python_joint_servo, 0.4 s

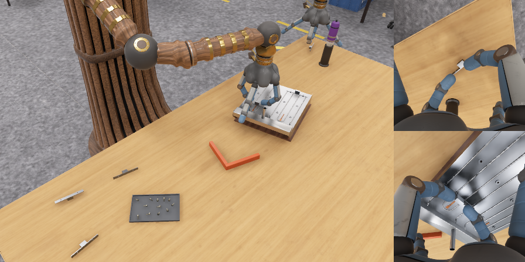R joints 5 58 -75 76 55 -95 49, 672 133 832, 0 0 -100, 96 28 0, 28, tips 0 -24 163, 142 0 162, 0 24 163, -145 0 158. L joints 91 70 -97 78 72 -79 -80, 506 774 798, -1 0 -100, -35 94 0, 29, tips 0 24 163, 146 0 158, 0 -24 163, -144 0 160. Torso joints 358. Base. Camera 1263 -748 1630, -53 51 -68, 69 73 0
right.servo_j([0.080, 1.006, -1.301, 1.324, 0.959, -1.654, 0.860])
right.gripper.move(0.028)
right.move_thumb(0.000, -0.024, 0.163)
right.move_index(0.142, 0.000, 0.162)
right.move_middle(0.000, 0.024, 0.163)
right.move_ring(-0.145, 0.000, 0.158)
left.servo_j([1.587, 1.221, -1.701, 1.355, 1.250, -1.377, -1.394])
left.gripper.move(0.029)
left.move_thumb(0.000, 0.024, 0.163)
left.move_index(0.146, 0.000, 0.158)
left.move_middle(0.000, -0.024, 0.163)
left.move_ring(-0.144, 0.000, 0.160)
torso.move(0.358)
base.move(0.000, 0.000, 0.000)

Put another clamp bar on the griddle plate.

right.servo_j([0.081, 1.013, -1.294, 1.333, 0.964, -1.667, 0.863])
right.move_thumb(0.000, -0.023, 0.163)
right.move_index(0.143, 0.000, 0.160)
right.move_middle(0.000, 0.024, 0.162)
right.move_ring(-0.146, 0.000, 0.158)
left.move_thumb(0.000, 0.025, 0.163)
left.move_ring(-0.147, 0.000, 0.157)
